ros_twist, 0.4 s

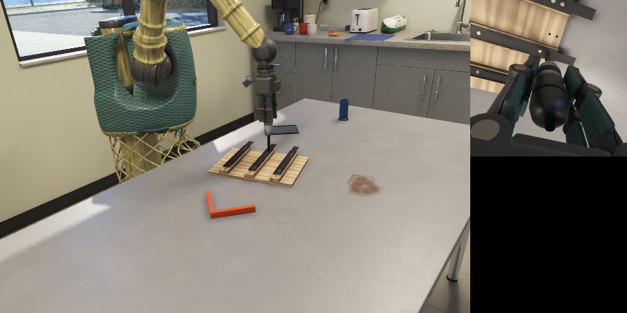R 580 -431 928, 3 1 -100, 28 96 2, 33. Base. Camera 678 -1735 1374, -16 89 -42, 99 15 -6

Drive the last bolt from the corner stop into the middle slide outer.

twist: {linear: {x: 0.001, y: -0.002, z: -0.006}, angular: {x: 0.01, y: 0.00, z: 0.07}}
gripper: {position: 0.023}
cmd_vel: {linear: {x: 0.000, y: 0.000}, angular: {z: 0.000}}
